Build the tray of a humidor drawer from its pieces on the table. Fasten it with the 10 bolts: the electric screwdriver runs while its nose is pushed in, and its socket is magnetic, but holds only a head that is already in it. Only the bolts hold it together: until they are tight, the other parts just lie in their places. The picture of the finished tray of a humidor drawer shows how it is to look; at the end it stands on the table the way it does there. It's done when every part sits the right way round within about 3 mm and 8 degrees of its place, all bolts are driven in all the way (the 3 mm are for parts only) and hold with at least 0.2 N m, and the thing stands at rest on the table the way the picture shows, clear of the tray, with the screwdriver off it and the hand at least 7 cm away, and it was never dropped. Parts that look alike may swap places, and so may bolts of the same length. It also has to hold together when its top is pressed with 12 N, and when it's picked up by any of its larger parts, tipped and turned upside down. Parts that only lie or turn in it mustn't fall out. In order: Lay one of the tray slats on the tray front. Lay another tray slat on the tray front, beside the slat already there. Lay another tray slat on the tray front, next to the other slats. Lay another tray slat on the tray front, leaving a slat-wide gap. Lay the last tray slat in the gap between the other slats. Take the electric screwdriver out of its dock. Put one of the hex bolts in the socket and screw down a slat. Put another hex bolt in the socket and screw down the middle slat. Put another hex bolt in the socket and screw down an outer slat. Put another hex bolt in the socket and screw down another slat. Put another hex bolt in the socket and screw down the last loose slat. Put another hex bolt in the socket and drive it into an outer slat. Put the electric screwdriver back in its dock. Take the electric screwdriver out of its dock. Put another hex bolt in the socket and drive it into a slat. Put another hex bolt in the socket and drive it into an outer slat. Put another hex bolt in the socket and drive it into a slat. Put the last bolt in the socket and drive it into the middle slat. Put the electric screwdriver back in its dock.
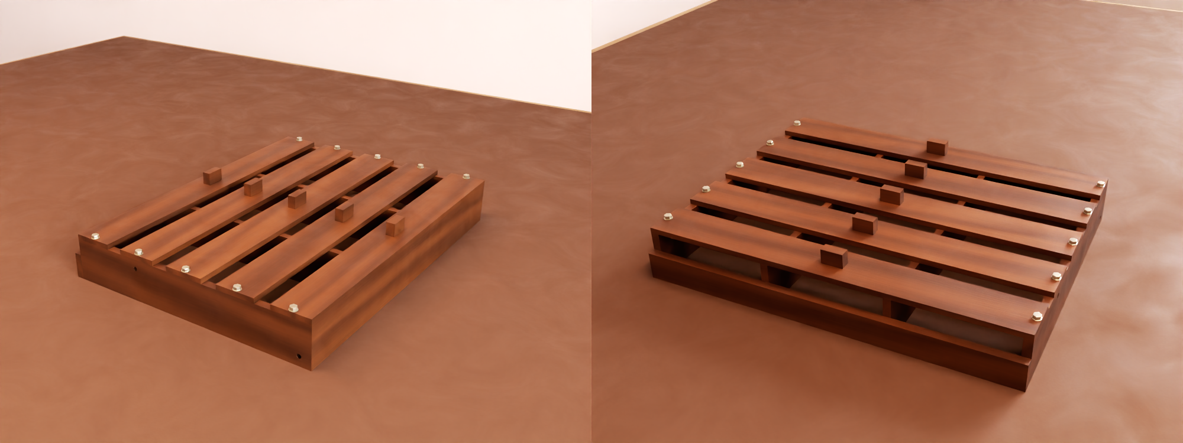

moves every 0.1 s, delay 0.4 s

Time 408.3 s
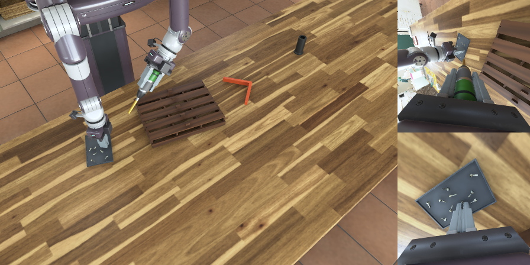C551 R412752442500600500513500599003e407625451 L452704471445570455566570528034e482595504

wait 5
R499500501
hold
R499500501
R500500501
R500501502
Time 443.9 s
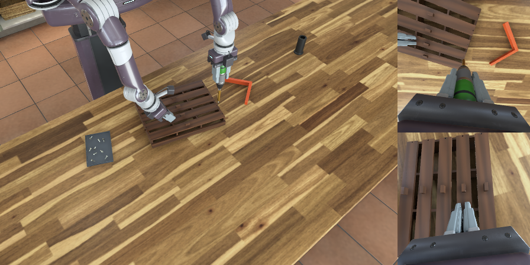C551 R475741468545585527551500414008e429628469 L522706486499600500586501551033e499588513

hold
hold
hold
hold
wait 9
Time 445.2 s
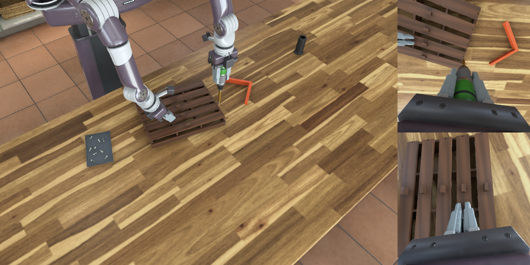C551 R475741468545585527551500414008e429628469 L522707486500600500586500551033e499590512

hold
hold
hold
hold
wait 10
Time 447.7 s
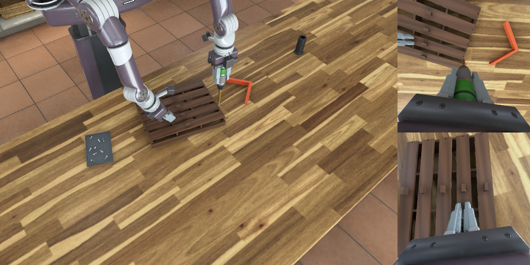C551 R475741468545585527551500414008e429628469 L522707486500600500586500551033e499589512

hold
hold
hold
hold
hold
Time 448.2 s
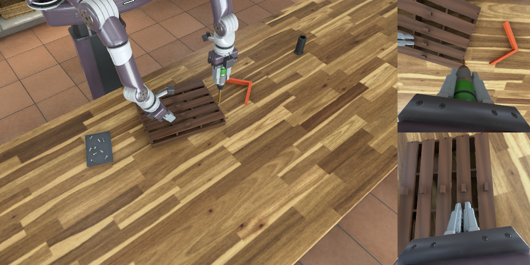C551 R475741468545585527551500414008e429628469 L522707486500600500586500551033e499589512

hold
hold
hold
hold
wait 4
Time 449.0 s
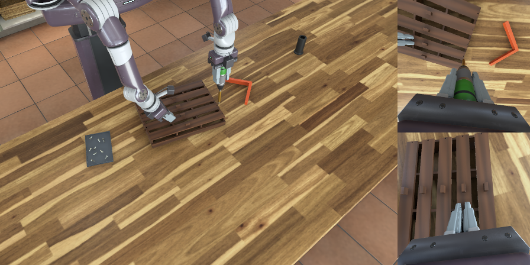C551 R475741468545585527551500414008e429628469 L522707486500600500586500551033e499589512

hold
hold
hold
hold
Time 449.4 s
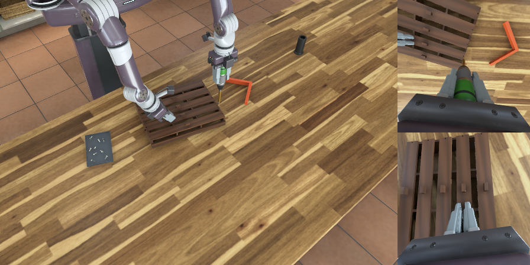C551 R475741468545585527551500414008e429628469 L522707486500600500586500551033e499589512

hold
hold
hold
hold
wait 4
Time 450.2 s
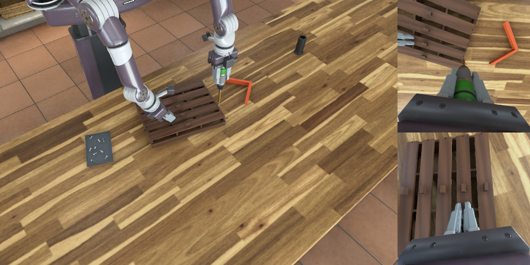C551 R475741468545585527551500414008e429628469 L522707486500600500586500551033e499589512

L498500501
L497501502
L495503504
L494505504
L495505504
L496504503
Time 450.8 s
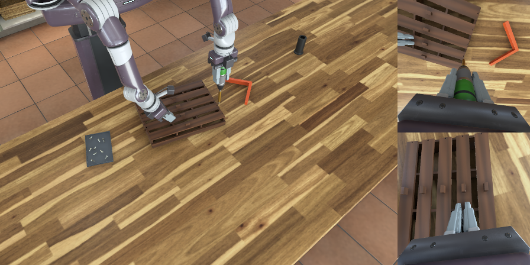C551 R475741468545585527551500414008e429628469 L522708486500600500586500551033e499590512

L498502502
L499501501
hold
hold
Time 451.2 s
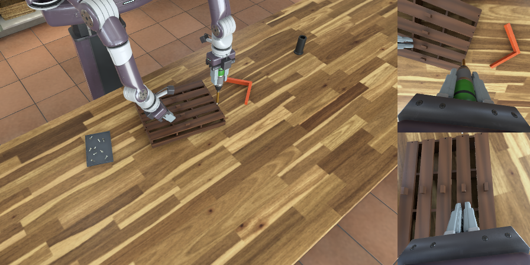C551 R475741468545585527551500414008e429628469 L520710488500600500586500551033e499591512

hold
hold
hold
hold
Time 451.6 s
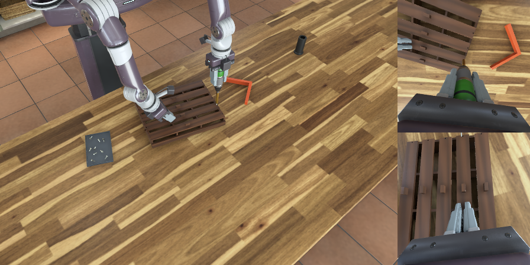C551 R475741468545585527551500414008e429628469 L520712488500600500586500551033e500592512

hold
hold
hold
hold
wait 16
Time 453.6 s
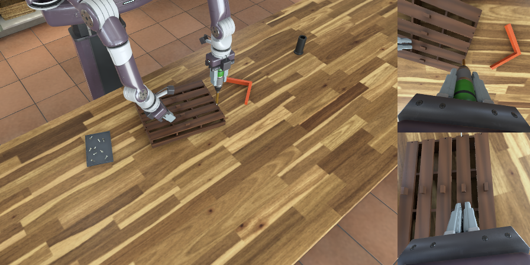C551 R475741468545585527551500414008e429628469 L520712488500600500586500551033e500592512

L499500499
L500501499
L500502498
L500503499499500499500
hold
R499499500 L499498500500500500500
L499499501500500500500
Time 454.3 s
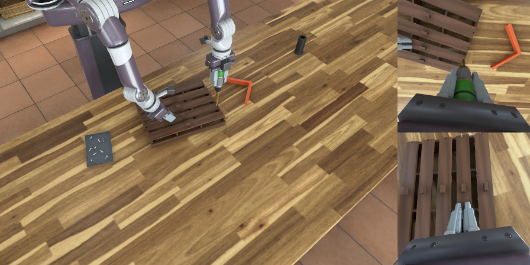C551 R475741468545585527551500414008e429628469 L520712488499600500586500551033e500592511

hold
hold
hold
hold
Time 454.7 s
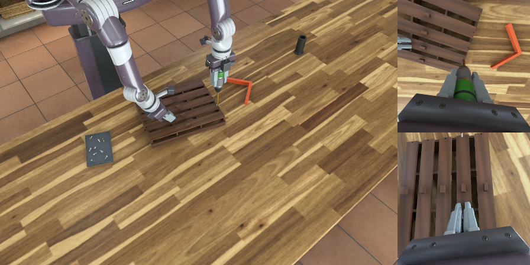C551 R475741468545585527551500414008e429628469 L520712487499600500586500551033e500593511

hold
hold
hold
hold
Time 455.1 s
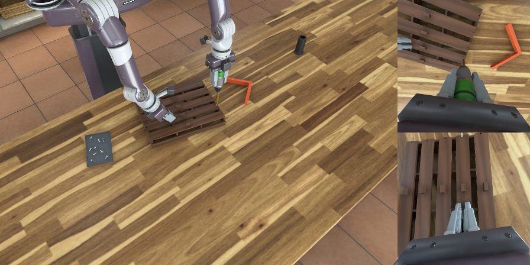C551 R475741468545585527551500414008e429628469 L520712488500600500586500551033e500592511

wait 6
R499500501
R498501501 L499500501499500499500
R497502501500500499500 L499499501
L499496500
L499493500
L499489499
L499489498
L499492498
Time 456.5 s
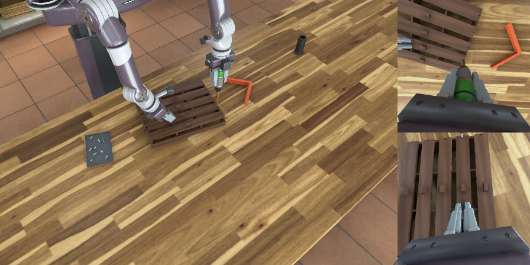C551 R475741468546584527551499414008e429628469 L520712488500600499586500551033e500592512

L500495499
L500496499
L499497500
hold
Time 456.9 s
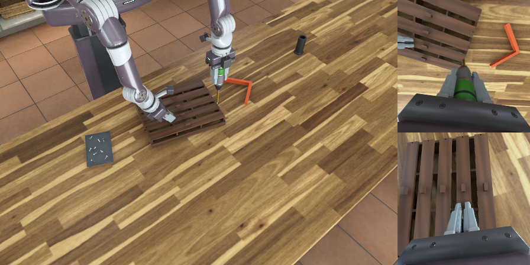C551 R475741468547584527551499414008e429628469 L520709487500600499586500551033e499590512

hold
hold
hold
hold
hold
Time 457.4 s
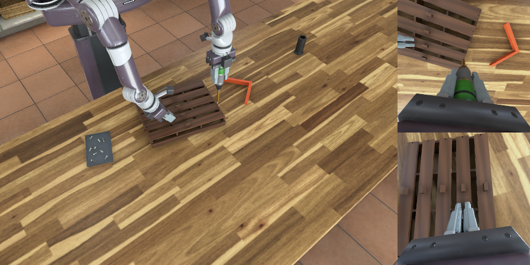C551 R475741468547584527551500414008e429628469 L521708487500600499586500551033e499589512

hold
hold
hold
hold
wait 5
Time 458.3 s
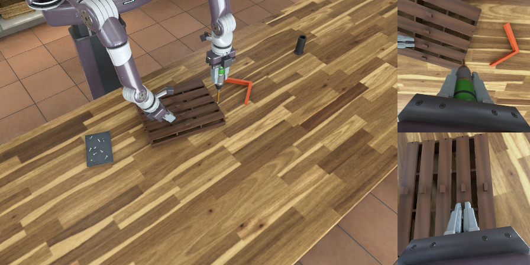C551 R475741468547584527551499414008e429628469 L521708487500600499586500551033e499589512

hold
hold
hold
hold
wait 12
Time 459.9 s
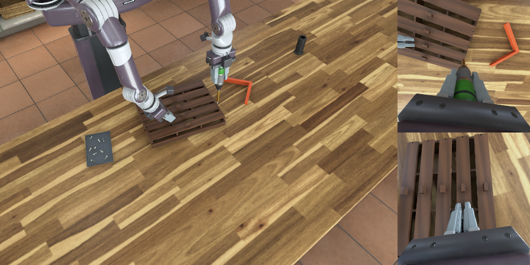C551 R475741468547584527551499414008e429628469 L521708487500600499586500551033e499589512

hold
hold
hold
hold
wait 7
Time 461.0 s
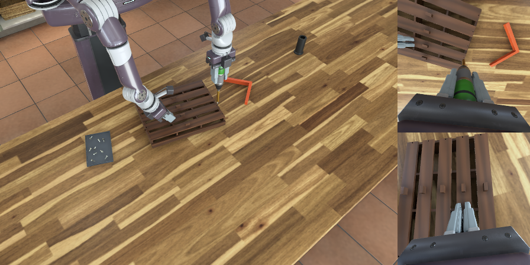C551 R475741468547584527551499414008e429628469 L521708487500600499586500551033e499589512

hold
hold
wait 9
L499499500
L499501500
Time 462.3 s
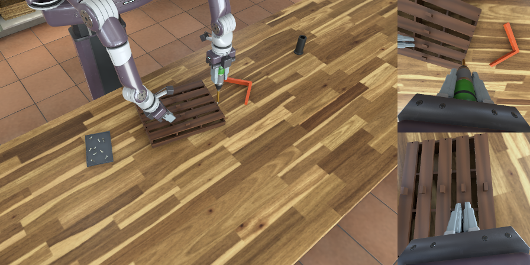C551 R475741468546584527551499414008e429628469 L521708487500600499586500551033e499589512

L498503501
L498505502
L498505502
L498503501
L498501501
L499500500
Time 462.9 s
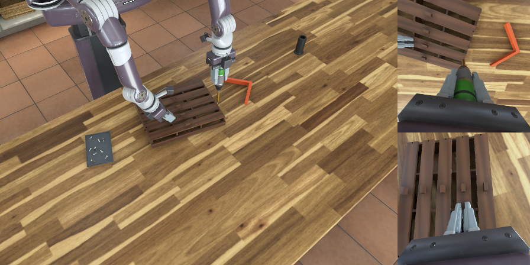C551 R475741468546584527551500414008e429628469 L521709487500600499586500551033e499590512

L499499500
hold
hold
hold
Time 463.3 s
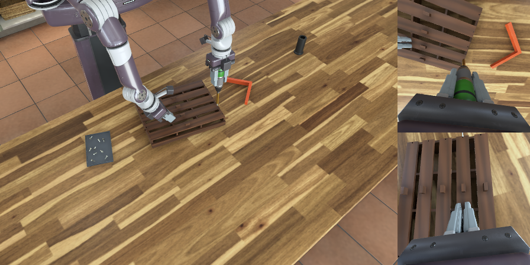C551 R475741468546584527551500414008e429628469 L521711487500600499586500551033e500592512

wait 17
L498501501
L498503502
hold
L498502501
L499503500
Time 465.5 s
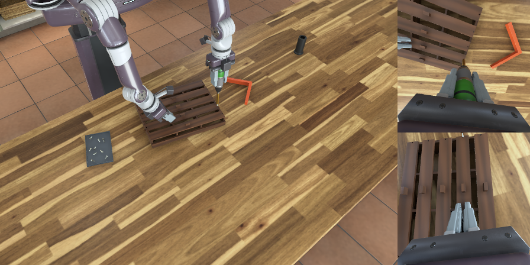C551 R475741468546584527551499414008e429628469 L521712487500600499586500551033e500592512

L499504500
R499499500500500500500 L499498501
hold
hold
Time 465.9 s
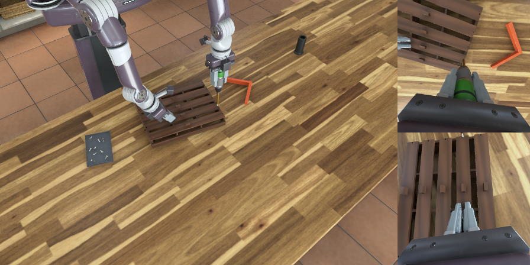C551 R475741468547584527551499414008e429628469 L521712487501600499586500551033e500592511

hold
hold
hold
hold
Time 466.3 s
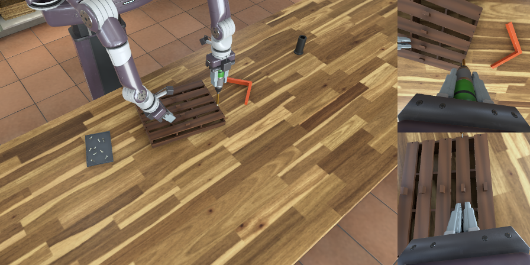C551 R475741467547584527551499414008e428628469 L521712487500600499586500551033e500592512

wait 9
R498500501 L498499501
R497502502500500501500 L499498502
R497503502 L499495502
L500492501
L500489500
L500489499
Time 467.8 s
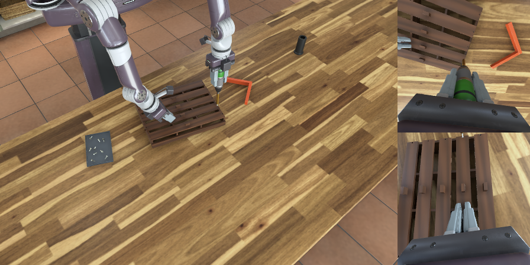C551 R475741468547584527551499414008e428628469 L521712487501600499586500551033e500592512

L499490498
L499492498
L499495499
hold
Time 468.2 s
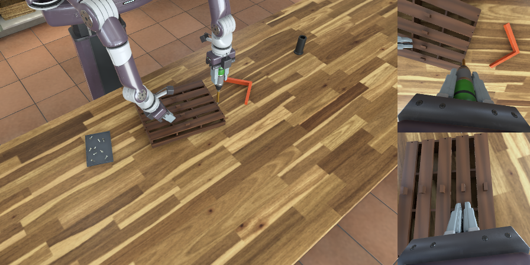C551 R475741468546585527551500414008e429628469 L521710488500600499586500551033e499590512

L499498500
hold
hold
hold
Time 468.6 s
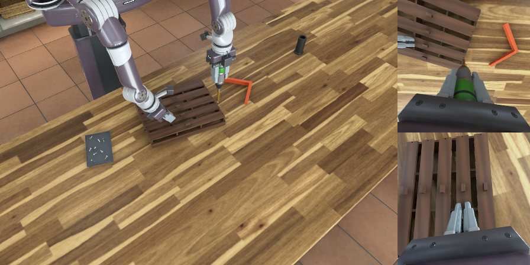C551 R475741468546584527551500414008e429628469 L521707487500600499586500551033e499588513

hold
hold
hold
hold
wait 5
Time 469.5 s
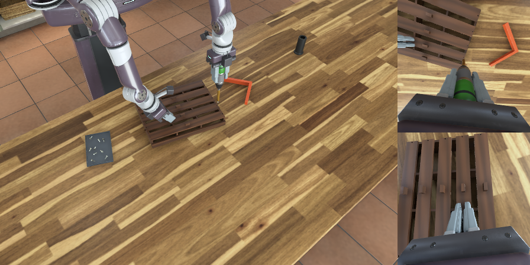C551 R475741468546584527551500414008e429628469 L521707487500600499586500551033e499588513

hold
hold
hold
hold
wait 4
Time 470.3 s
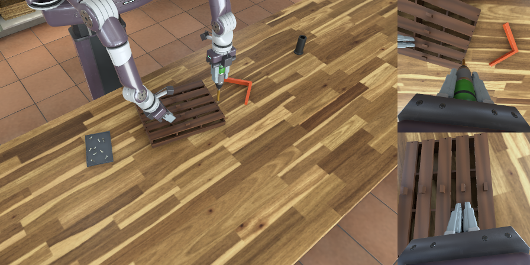C551 R475741468546584527551500414008e429628469 L521707487500600499586500551033e499588513

hold
hold
hold
hold
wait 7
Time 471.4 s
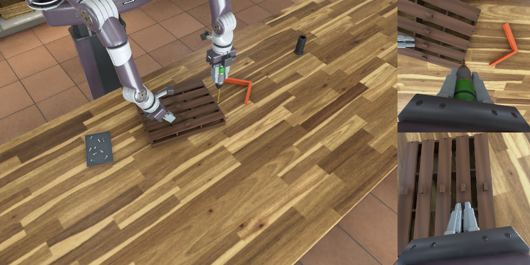C551 R475741468546584527551500414008e429628469 L521707487500600499586500551033e499588513

hold
hold
hold
hold
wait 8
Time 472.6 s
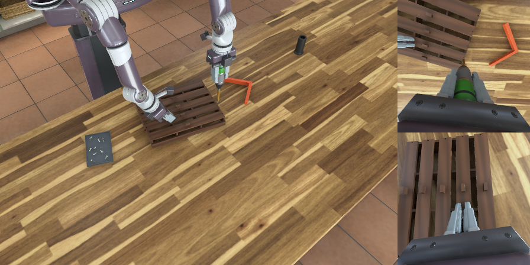C551 R475741468546584527551500414008e429628469 L521707487500600499586500551033e499588513

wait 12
L498500500
L497503501
L497505501
L498505501
L499505500
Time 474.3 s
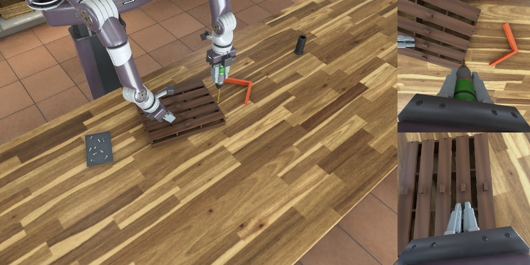C551 R475741468546584527551500414008e429628469 L521707487500600499586500551033e499588513

L499504501
L499501501
L499499500
hold
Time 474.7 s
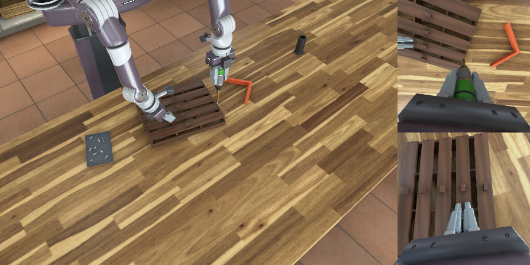C551 R475741468546584527551500414008e429628469 L521710487500600499586500551033e499590512

hold
hold
hold
hold
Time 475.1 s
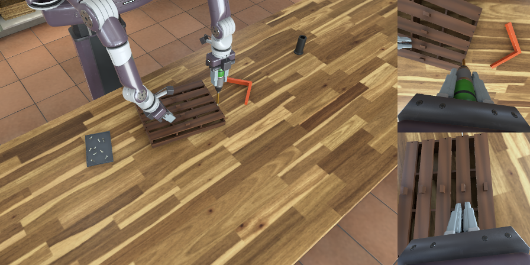C551 R475741468546584527551500414008e429628469 L521711487500600499586500551033e500592512

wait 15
L499499501
L499502501
L498504501
L498503501
L499503500
R499499500500500500500 L499498500
L498499501
hold
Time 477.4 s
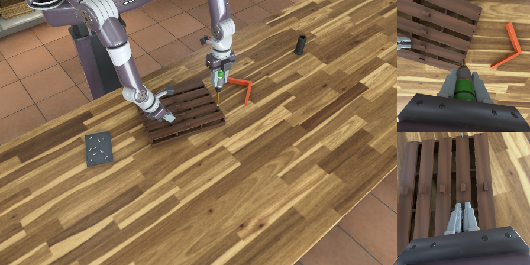C551 R475741468546584527551499414008e429628469 L521712487500600499586500551033e500592512

hold
hold
hold
hold
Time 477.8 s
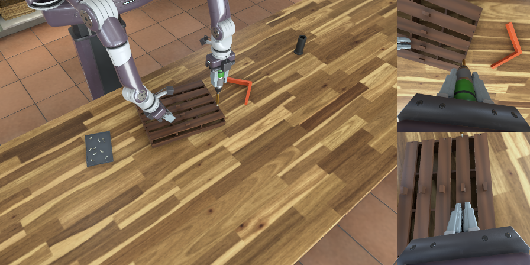C551 R475741467546584527551499414009e428628469 L521713487500600499586500551033e500593511

hold
hold
hold
hold
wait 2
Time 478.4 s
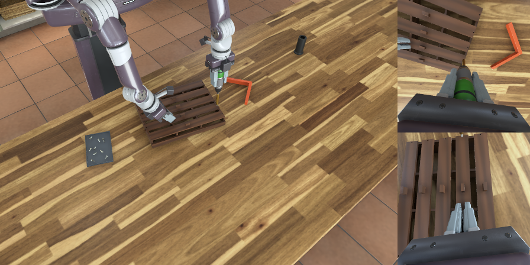C551 R475741467546585527551500414008e429628469 L520713488500600499586500551033e500593511

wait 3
R498500501 L498498502
R498501502 L499497502
R497502503 L499495501
L500492500
L500490499
L500489499
L499490499
L499492499
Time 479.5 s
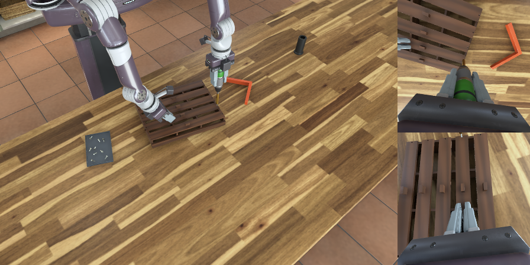C551 R475741467547584527551499414008e428628469 L520712488500600499586500551033e500592512

L499494500
hold
hold
hold
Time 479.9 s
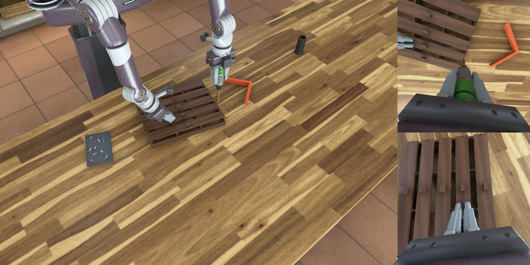C551 R475741467547584527551499414008e428628469 L521708487500600499586500551033e499589512

hold
hold
hold
hold
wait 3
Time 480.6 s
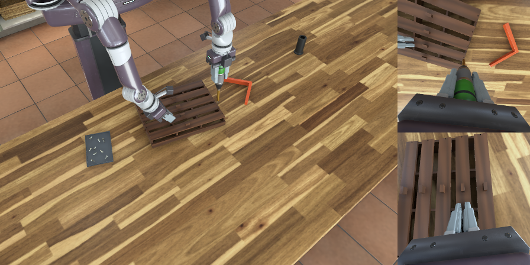C551 R475741467547584527551499414008e428628469 L521707487500600499586500551033e499588513

hold
hold
hold
hold
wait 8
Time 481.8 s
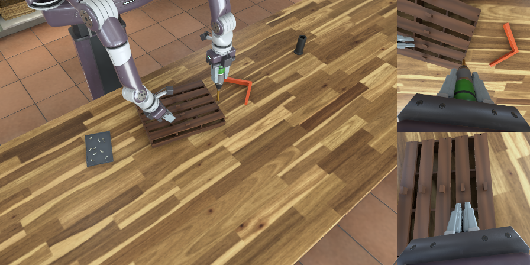C551 R475741467547584527551499414008e428628469 L521707487500600499586500551033e499588513

hold
hold
hold
hold
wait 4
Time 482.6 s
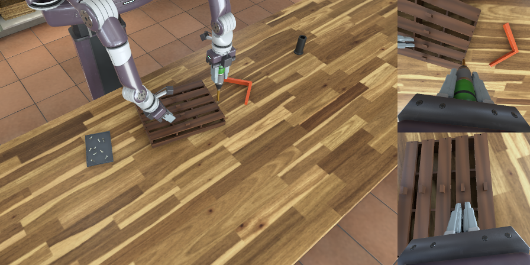C551 R475741467547584527551499414008e428628469 L521707487500600499586500551033e499588513

hold
hold
hold
hold
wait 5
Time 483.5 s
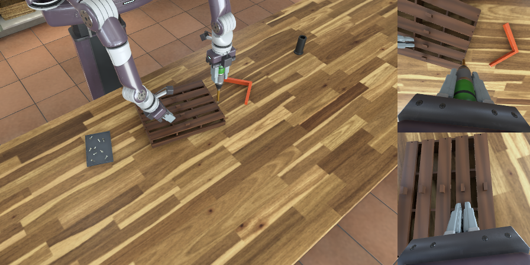C551 R475741467547584527551499414008e428628469 L521707487500600499586500551033e499588513

hold
hold
hold
hold
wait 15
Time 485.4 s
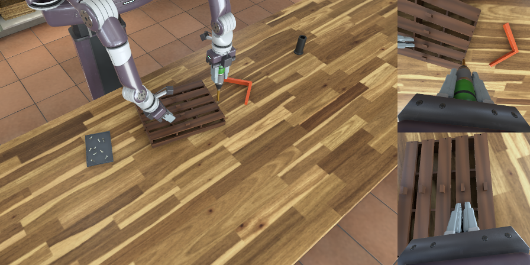C551 R475741467547584527551499414008e428628469 L521707487500600499586500551033e499588513

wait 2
L498499501
L498501501
L497504501
L497505502
L497505502
L498504501
L498502500
